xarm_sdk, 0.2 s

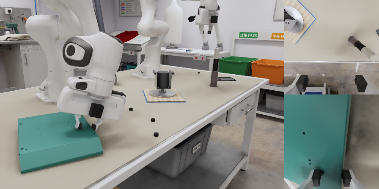R 507 -553 48, -13 -29 -95, 37 88 -31, 36. L 489 261 325, 0 0 -100, 0 100 0, 80. Camera 1067 -962 345, -61 74 -28, 77 64 2
right.set_servo_cartesian([507.0, -552.9, 48.3, -161.7, -0.3, 157.1])
right.set_gripper_position(385)
left.set_servo_cartesian([489.0, 261.1, 324.8, -179.9, -0.1, -179.8])
left.set_gripper_position(850)

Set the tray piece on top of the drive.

right.set_servo_cartesian([516.5, -562.3, 47.3, -161.1, -0.1, 151.6])
right.set_gripper_position(1)
left.set_servo_cartesian([489.1, 260.9, 324.8, -179.8, -0.1, -179.8])
